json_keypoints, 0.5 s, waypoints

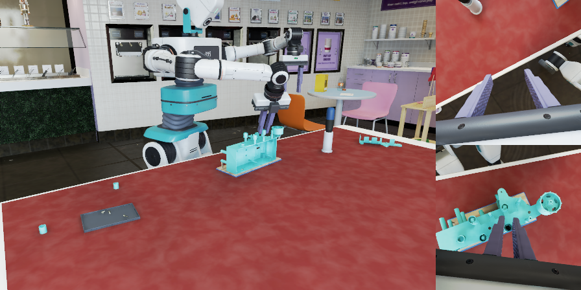R 479 -112 151, -34 35 -87, 72 70 0, 16. L 450 280 259, 0 0 -100, -69 -72 0, 66. Base. Camera 961 -1222 462, -51 81 -30, 85 53 -1
{"right": {"points": [519.6, -154.0, 255.8, 466.2, -124.3, 151.0, 492.2, -99.2, 151.1]}, "left": {"points": [449.4, 280.1, 379.1, 420.4, 249.0, 259.0, 479.5, 310.9, 259.2]}, "base": [0.0, 0.0, 0.000]}

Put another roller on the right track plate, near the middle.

{"right": {"points": [519.9, -154.5, 247.2, 472.5, -119.6, 142.2, 486.9, -105.6, 142.2]}, "left": {"points": [449.7, 279.8, 379.0, 420.6, 248.7, 259.0, 479.7, 310.7, 259.1]}, "base": [0.0, -0.1, 0.000]}
